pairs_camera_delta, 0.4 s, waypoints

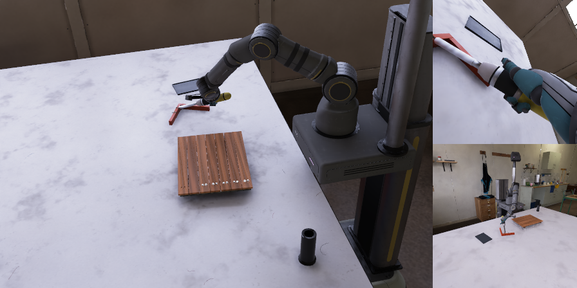R -12 -138 1886, 7 73 68, 20 -68 71, 0, tips 57 80 65, 17 26 62, 4 23 52. Base. Camera 1802, -6 -80 -59

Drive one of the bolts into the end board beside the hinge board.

position x=-3 y=+0 z=+1 rotation rx=+0.0 ry=+0.0 rz=+0.2 thumb thumb_x=-2 thumb_y=+1 thumb_z=+2 index index_x=+0 index_y=-1 index_z=-4 middle middle_x=+0 middle_y=+4 middle_z=-2 | base forward=+0 left=+0 turn_left=+0.0
